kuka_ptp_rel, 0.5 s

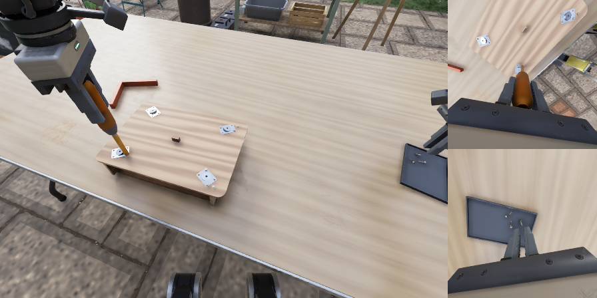R joints 53 72 -54 75 -100 87 -85, 429 -525 40, 1 0 -100, 99 -11 1, 10. L joints 100 56 -84 115 -79 100 -20, 388 221 200, 1 -1 -100, -98 -18 -1, 30. Torso joints 328. Base. Head 0 52. Camera 114 0 434, 62 0 -79, 0 -100 0

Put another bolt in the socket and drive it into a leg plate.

R: PTP_REL {A1 -0.90, A2 -0.77, A3 -0.57, A4 -0.67, A5 -0.23, A6 -1.17, A7 -3.03}
L: GRIP(0.4)
